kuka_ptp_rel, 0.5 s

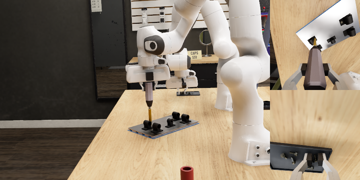R joints -19 24 -20 151 49 10 -6, 314 -659 19, 0 0 -100, 99 17 0, 12. L joints 41 5 -1 133 1 42 -37, 458 31 204, 0 0 -100, -97 -24 0, 33. Camera 285 1829 600, 13 -97 -22, -99 -12 -5

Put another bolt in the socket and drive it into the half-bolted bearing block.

R: PTP_REL {A1 -0.53, A2 0.38, A3 0.53, A4 -0.23, A5 0.51, A6 -0.20, A7 -0.50}
L: PTP_REL {A1 -0.02, A2 0.29, A3 0.02, A4 0.07, A5 0.02, A6 -0.36, A7 -0.02}
L: GRIP(22.7)
